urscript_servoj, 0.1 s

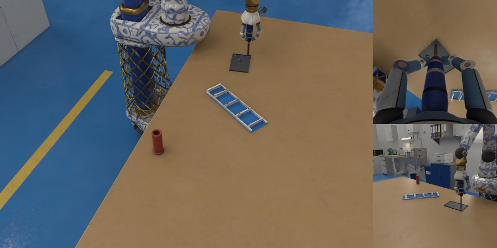R joints -19 26 -23 122 22 35 44, 444 4 125, 1 5 -100, 43 -90 -4, 20, tips 0 -18 145, 19 11 145, -13 8 145. Torso joints 532. Base. Camera 667 -1547 1056, -24 67 -71, 94 33 -1
servoj([-0.3246, 0.4507, -0.4041, 2.1306, 0.3869, 0.6162, 0.7650])
rq_move(218)
set_thumb([0.000, -0.018, 0.145])
set_index([0.019, 0.011, 0.145])
set_middle([-0.013, 0.008, 0.145])
set_torso([0.532])
set_base([0.000, 0.000, 0.0000])

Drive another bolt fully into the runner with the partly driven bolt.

servoj([-0.0291, 0.3811, -0.2403, 2.2567, 0.6470, 0.5281, 0.3763])
rq_move(222)
set_thumb([0.000, 0.010, 0.128])
set_index([-0.014, -0.012, 0.119])
set_middle([0.019, -0.012, 0.116])
